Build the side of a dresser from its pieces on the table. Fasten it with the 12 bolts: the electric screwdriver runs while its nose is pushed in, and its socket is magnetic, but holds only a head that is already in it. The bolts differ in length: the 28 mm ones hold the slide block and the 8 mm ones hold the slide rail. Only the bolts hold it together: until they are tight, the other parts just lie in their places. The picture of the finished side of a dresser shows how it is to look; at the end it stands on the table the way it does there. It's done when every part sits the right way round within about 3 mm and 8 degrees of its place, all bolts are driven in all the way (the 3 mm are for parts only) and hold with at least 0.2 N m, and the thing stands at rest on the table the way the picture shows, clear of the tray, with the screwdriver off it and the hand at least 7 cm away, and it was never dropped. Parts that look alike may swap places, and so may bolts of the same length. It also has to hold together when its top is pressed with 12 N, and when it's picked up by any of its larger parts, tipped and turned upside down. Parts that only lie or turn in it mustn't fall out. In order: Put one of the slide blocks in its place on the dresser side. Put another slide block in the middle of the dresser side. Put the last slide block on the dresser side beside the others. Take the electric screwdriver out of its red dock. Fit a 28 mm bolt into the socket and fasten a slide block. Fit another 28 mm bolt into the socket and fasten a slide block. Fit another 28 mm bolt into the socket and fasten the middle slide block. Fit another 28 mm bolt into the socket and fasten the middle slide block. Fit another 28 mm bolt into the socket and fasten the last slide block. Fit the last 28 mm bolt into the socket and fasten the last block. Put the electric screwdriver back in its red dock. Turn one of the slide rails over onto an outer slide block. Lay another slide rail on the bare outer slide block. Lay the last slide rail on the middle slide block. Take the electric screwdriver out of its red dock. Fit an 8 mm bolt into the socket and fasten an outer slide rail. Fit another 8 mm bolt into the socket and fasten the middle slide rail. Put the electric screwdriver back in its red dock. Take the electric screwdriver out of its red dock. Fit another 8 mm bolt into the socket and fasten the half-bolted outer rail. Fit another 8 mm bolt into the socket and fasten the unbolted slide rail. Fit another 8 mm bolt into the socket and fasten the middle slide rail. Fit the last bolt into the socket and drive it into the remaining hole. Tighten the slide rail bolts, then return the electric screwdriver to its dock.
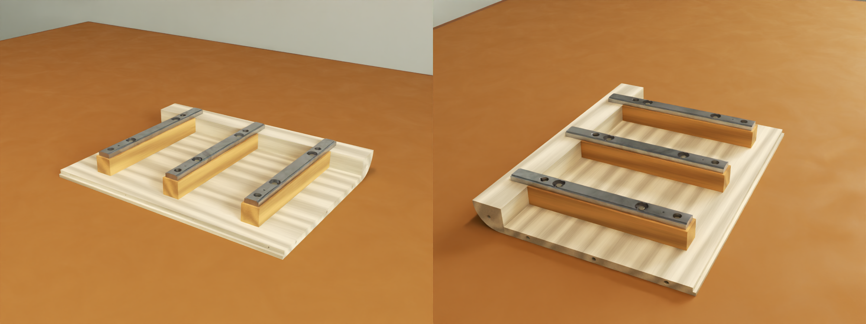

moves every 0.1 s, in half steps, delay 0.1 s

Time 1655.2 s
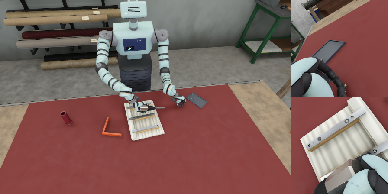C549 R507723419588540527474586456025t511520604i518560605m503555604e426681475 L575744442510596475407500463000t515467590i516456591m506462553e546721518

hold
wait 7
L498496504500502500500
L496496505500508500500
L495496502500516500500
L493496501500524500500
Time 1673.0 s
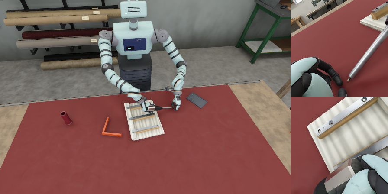C549 R520728424589538527476587458024t511521604i518560605m503555604e436684478 L560748438475596490464500593001t515470590i516451592m506462553e584717536

R472448489497494503500 L497452501502500490500i500499500m500501502
R470430489493486506500e496456489 L497436503506500481500t500501500i499499499m500501505
R470420489490480508500 L497426501510500474500m500502506
R474416488486474511500t503520494 L498428499512500474500i499500500m500501506
R481422489484470515500 L495436502511500476500t500501500m500500504
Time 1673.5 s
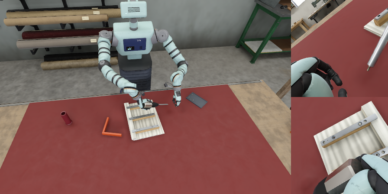C549 R513713420583545534476583449024t511520604i518560605m504555604e432675475 L561734438490599495464500593001t514471590i516450591m506464558e585712530

R484436491483470514500 L495456502508500482500m500499503
R485450493483472514500 L495476502504500491500
R483460494483472514500
R485466495482472511500
R485470495482472511500
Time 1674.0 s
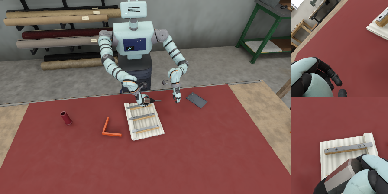C549 R508699417564562546482570431025t511520604i518560605m504555604e440663475 L560726438500600500464500593002t514471590i515450592m506463562e584707524

R483470494481472513500
R481470494479472512500
R480472495479472512500
R480472495480474511500
R482472496478474510500
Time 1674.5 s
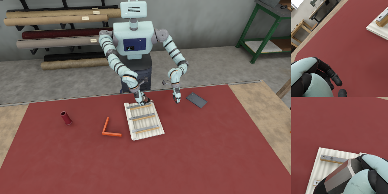C549 R503693413543577548496554416025t511520604i518559605m504555604e448655478 L560726438500600500464500593002t514471590i515450592m506463562e584707524

R479474497478474510500
R477478498478474510500
R477480496476474509500
R477480496475474506500
R477480496478474505500
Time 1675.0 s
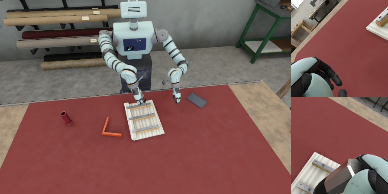C549 R498688410523590538513535407025t511520604i518559605m504555604e443653476 L560726438500600500464500593002t514471590i515450592m506463562e584707524

R477482496477474507500
R479486497476474505500e461500493
R479490497474476504500
R480498495474476504500
R481506494475476502500
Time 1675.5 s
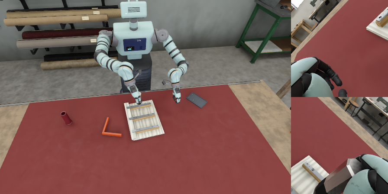C549 R493686407511598519534514407025t511520604i518559605m504555604e430654474 L560726438500600500464500593002t514471590i515450592m506463562e584707524

R483516494480480500500
R484522497485486500500
R488522501489492500500
R494516504
R500506504
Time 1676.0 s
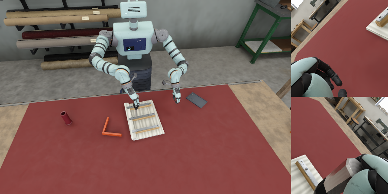C549 R489692405508600505547501412025t511520604i518559605m504555604e420659473 L560726438500600500464500593002t514471590i515450592m506463562e584707524

R500498504500500500500
hold
hold
hold
Rm500494498
hold
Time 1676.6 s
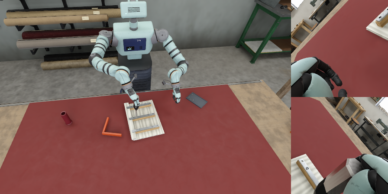C549 R489693405508600505547501412025t511520604i518559605m504555604e420660473 L560726438500600500464500593002t514471590i515450592m506463562e584707524

hold
hold
hold
hold
hold
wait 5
